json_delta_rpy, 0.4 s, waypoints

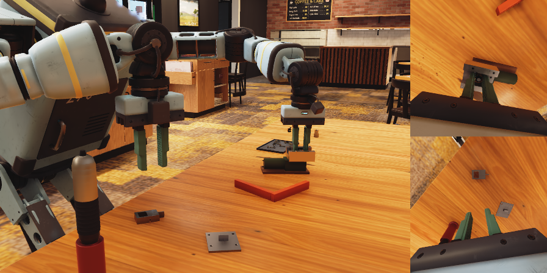R 500 -272 153, 0 0 -100, 49 87 0, 29. L 631 246 66, -1 3 -100, -89 -46 0, 17. Base. Camera 917 -841 369, -46 85 -24, 88 48 -1

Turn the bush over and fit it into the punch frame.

{"right": {"position": {"x": 0.1, "y": -0.2, "z": -0.2}}, "left": {"position": {"x": -0.6, "y": 1.1, "z": -4.0}, "rotation": {"roll": -1.9, "pitch": -1.0, "yaw": 0.0}, "grip": 0.00}, "base": {"forward": 0.4, "left": 0.2, "turn_left": 0.0}}
